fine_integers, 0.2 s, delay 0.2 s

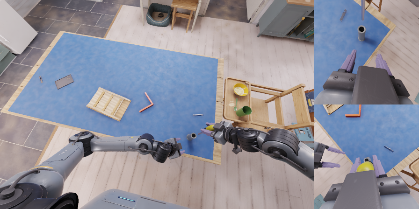R 376 -220 302, 26 44 -86, 84 -54 -2, 36. L 268 -114 196, 27 -51 -82, -89 -46 0, 60. Base. Camera 215 12 932, 35 8 -93, 21 -98 0
37643,-22042,30214,-24464,-13369,-6681,3644,26787,-11368,19616,23336,-14100,7428,6045,0,0,0

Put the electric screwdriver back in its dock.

37029,-21202,29790,-24350,-13526,-6711,19,26795,-11377,19620,23347,-14095,7456,6045,5,7,1
